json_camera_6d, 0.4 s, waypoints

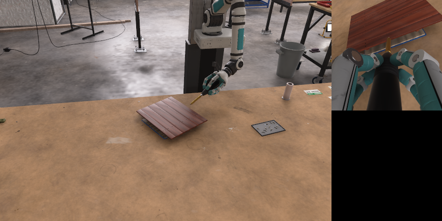R 247 -120 1531, -72 66 -23, 16 48 86, 27, tips 0 -22 146, 21 -7 147, 13 17 146, -12 17 146, -20 -7 146. Base. Camera 864, 0 -83 -56
{"arm": {"position": [0.247, -0.120, 1.531], "rotation": [-0.677, -0.583, 0.450, 0.164, 0.476, 0.864], "gripper": 0.027, "thumb": [0.000, -0.022, 0.146], "index": [0.021, -0.007, 0.147], "middle": [0.013, 0.017, 0.146], "ring": [-0.012, 0.017, 0.146], "little": [-0.020, -0.007, 0.146]}, "base": [0.000, 0.000, 0.000]}

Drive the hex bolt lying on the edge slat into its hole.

{"arm": {"position": [0.240, -0.135, 1.502], "rotation": [-0.406, -0.222, 0.887, 0.636, 0.629, 0.448], "gripper": 0.012, "thumb": [0.001, 0.003, 0.130], "index": [-0.013, 0.006, 0.121], "middle": [-0.003, -0.014, 0.121], "ring": [0.006, -0.006, 0.127], "little": [0.009, 0.000, 0.126]}, "base": [0.000, 0.000, 0.000]}
